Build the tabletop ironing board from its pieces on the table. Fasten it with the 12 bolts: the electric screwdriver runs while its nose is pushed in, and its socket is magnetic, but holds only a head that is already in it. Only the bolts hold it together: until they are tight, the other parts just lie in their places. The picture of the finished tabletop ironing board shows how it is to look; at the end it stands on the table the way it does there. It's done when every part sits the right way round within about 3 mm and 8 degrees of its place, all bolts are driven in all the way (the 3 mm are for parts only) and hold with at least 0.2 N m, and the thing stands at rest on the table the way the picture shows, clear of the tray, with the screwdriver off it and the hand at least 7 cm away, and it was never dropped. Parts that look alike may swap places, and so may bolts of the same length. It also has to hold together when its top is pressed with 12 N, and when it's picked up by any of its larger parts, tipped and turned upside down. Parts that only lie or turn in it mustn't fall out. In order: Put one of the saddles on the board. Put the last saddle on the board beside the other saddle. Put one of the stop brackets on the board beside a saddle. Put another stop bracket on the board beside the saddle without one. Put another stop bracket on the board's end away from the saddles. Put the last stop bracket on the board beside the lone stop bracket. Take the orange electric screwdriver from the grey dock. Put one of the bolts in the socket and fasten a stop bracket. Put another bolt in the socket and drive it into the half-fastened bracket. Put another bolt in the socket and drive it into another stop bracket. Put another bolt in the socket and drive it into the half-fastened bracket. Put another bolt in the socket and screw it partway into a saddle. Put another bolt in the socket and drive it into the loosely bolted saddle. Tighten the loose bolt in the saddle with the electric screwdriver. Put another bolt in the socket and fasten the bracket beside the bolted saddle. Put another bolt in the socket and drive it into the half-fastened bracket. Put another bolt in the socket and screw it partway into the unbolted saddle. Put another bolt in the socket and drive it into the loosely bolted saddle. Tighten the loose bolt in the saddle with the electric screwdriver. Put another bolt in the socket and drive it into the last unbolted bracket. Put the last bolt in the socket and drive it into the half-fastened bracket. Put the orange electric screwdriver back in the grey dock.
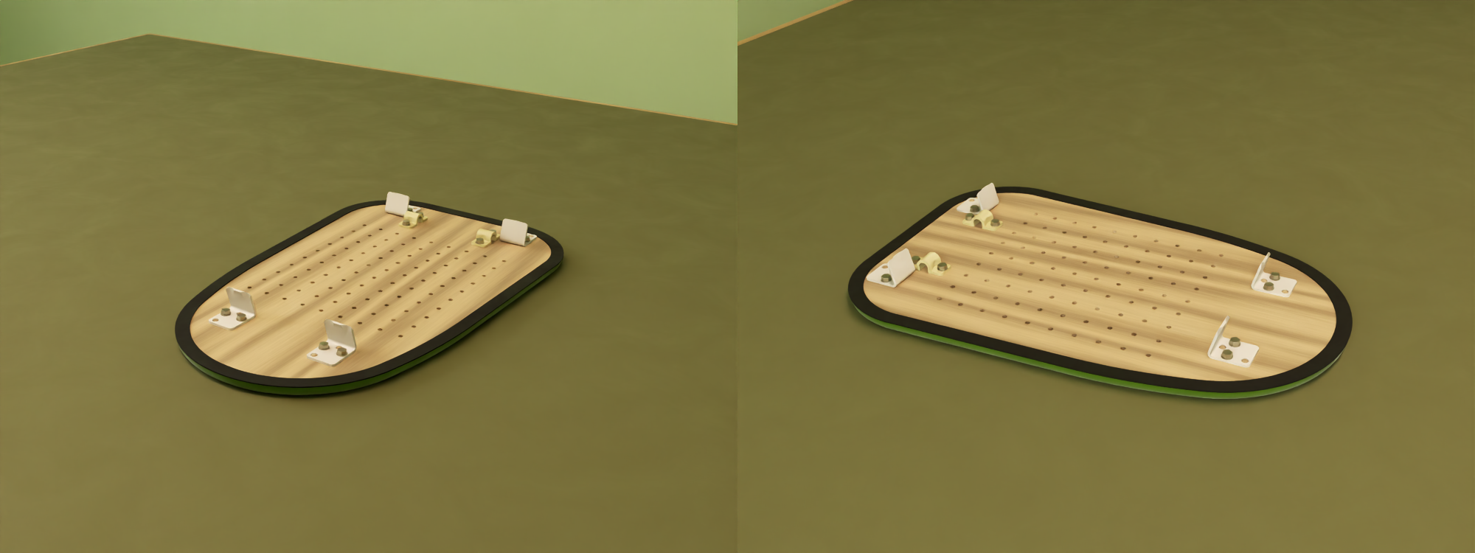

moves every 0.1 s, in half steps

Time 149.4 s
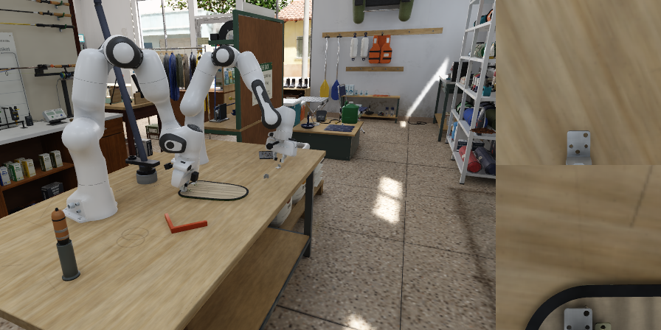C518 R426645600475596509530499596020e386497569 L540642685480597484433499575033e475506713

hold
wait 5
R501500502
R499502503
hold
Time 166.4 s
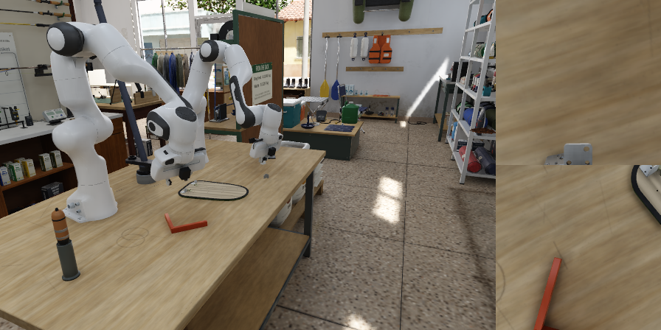C518 R433612534477592533580499560055e359488551 L517632655483597518571500570020e463500702

R474472399505526504500 L472496452500562500500
R468472401505526504500 L473496449500564500500
R464474401505528504500 L471496450500564500500
R460474403505526504500 L472496452500562500500e497502490
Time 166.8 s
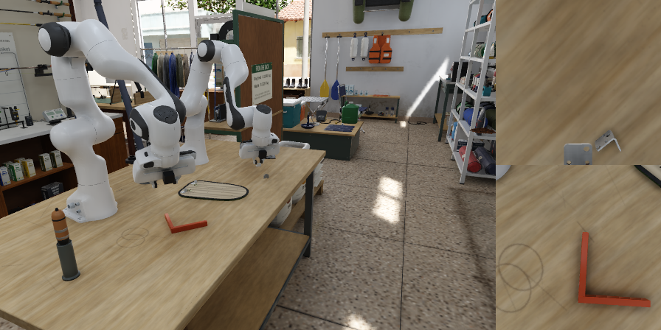C518 R427606512482590540590499543055e357488547 L511632644493597524596500529020e462500698

R455476406505526504500 L474498451498562501500
R450476409505526504500 L474500451498562501500
R447476413504526502500 L473500449500562500500
R442478416505526501500 L473500449500562500500
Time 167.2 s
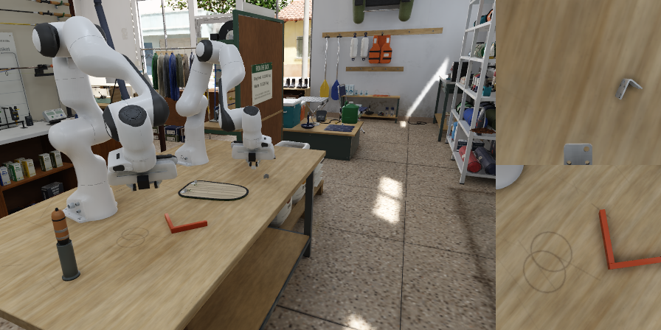C518 R416601493489588546597499524055e355488543 L505631633505597525598500482020e461500696

R434480418506526503500 L473500446499562498500
R427482422506526503500 L471502443497562499500
R423482427505526501500 L469502442498562501500
R419486431505526501500 L469502442500564500500
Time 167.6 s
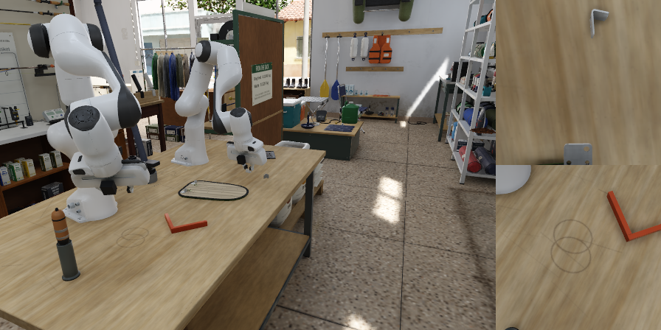C518 R401596476498585552600500505055e354489539 L499632621515597519579500439020e461502692

R416486438504526500500 L469500439500564500500
R412486444504526500500 L469502439500562500500
R411486445505524501500 L468504437498562501500
R420488449507522500500 L467506436498562501500
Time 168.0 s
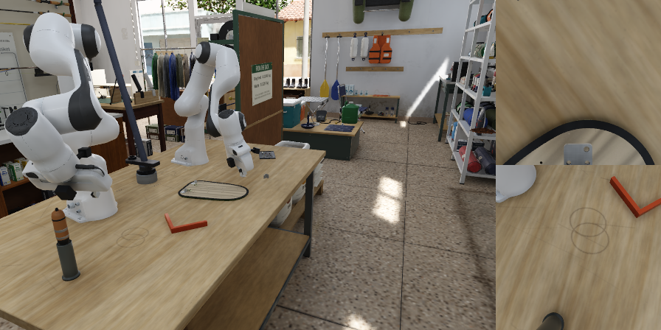C518 R382593463508583554599500486055e353489536 L492632608522597510541500409020e463504688

R430490455504520500500 L465508435500562500500
R448500466503514501500 L465508432499562498500
R469512479503508501500 L466508434497562499500
R488518491 L468516440498556501500
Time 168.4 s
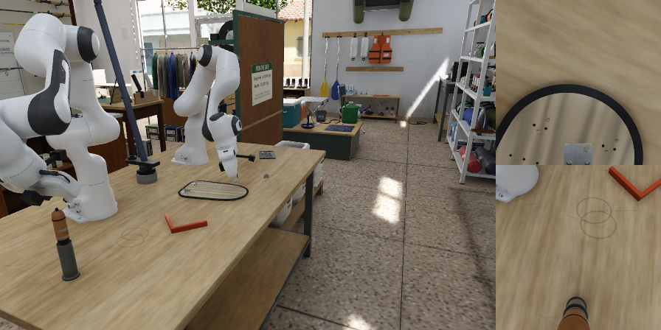C518 R371593456515582556597500475055e354491530 L484634594525597498495500400020e466509683

L474526451498546501500e526536478
L484534468498530501500
L495536487498512501500
R498500501 L501528497
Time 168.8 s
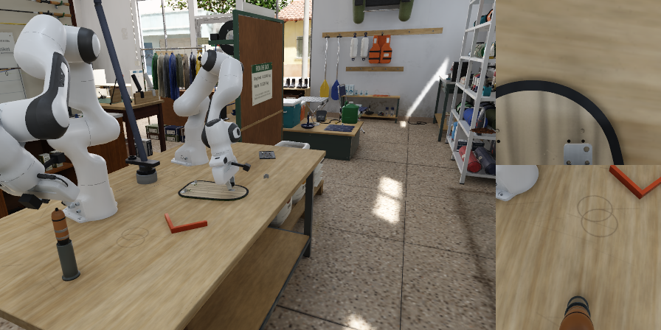C518 R370594455515582556597500475055e355491529 L481640586523597492471499404020e470516678

hold
R500500500 L500500500499500498500
hold
hold
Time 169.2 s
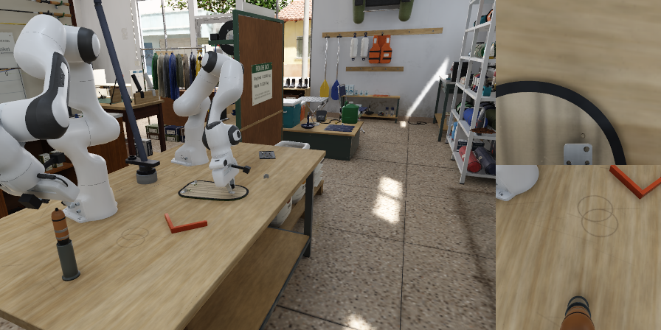C518 R370594456515582556597500475055e355491530 L480642587523597492471499404020e471517677

hold
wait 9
L500500500500502500500
hold
hold
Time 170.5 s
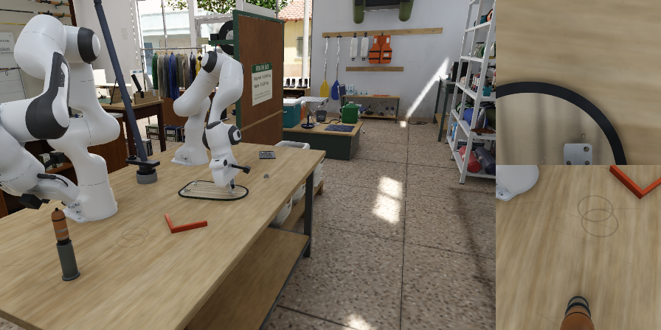C518 R370594456514582556597500475055e355491530 L481642587523597492470499405020e471517678

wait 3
L500502500
L501508502501500497500
L502512503
L501512502
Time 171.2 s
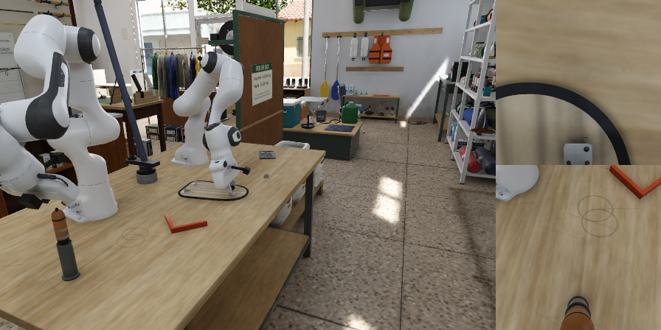C518 R370594456514582556597500475055e355491530 L481643587524597492470500405020e471517677

L503510501
L500508500
L500506500
L500504500499500498500
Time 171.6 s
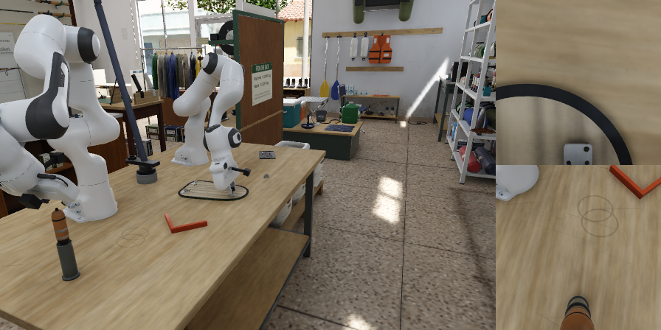C518 R370594456514582556597500475055e355491530 L481645587524597492470500405020e471518676

hold
hold
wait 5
L499502498
hold
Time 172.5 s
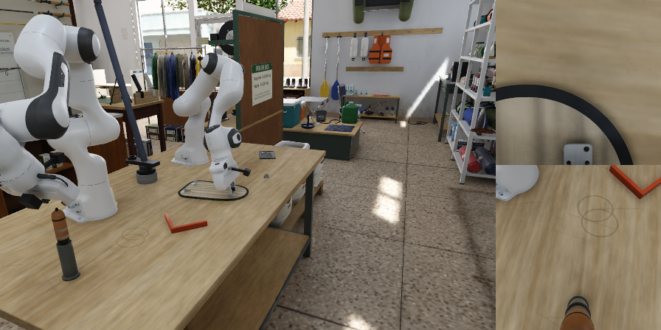C518 R370594456515582556597500475055e355491530 L481645587525596492470500405020e471519676

L499504498
L500504500
L500504500
L500504500
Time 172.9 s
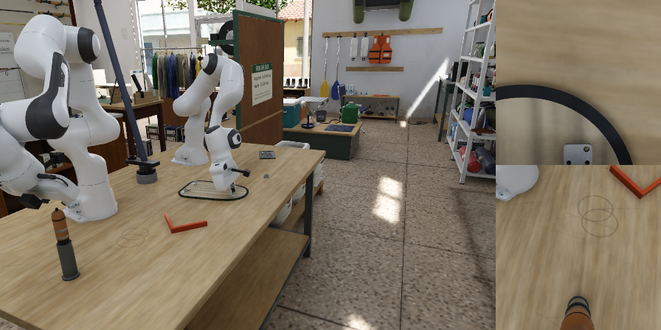C518 R370594456514582556597500475055e355491530 L481646587525596492470500405020e471519675

hold
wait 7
L500502500500500500508
hold
hold
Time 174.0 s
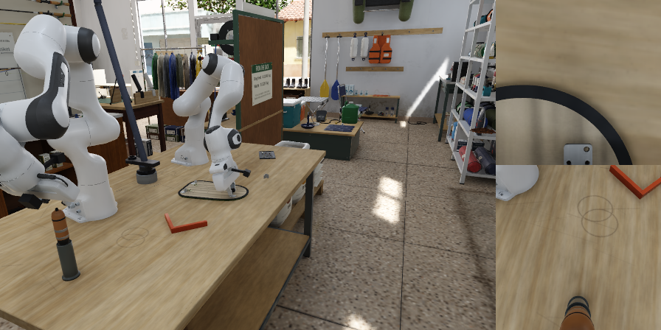C518 R370594456515582556597500475055e355491530 L481646587525596492470500405023e471519675

hold
hold
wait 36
L500496500
L501476502
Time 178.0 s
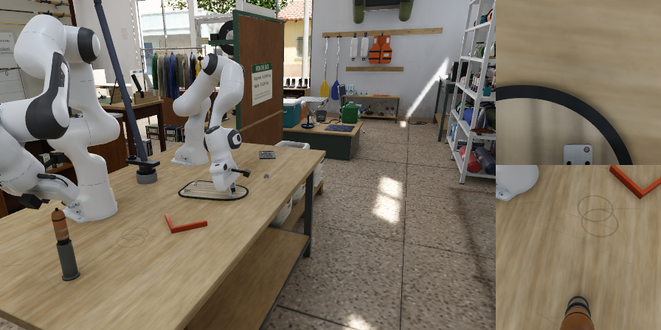C518 R370594456514582556597500475055e355491530 L481646587525596492470500405028e471519675

L506456506501500502511
L527448526502504508500
L546458552505508513500
L566474570507510517500
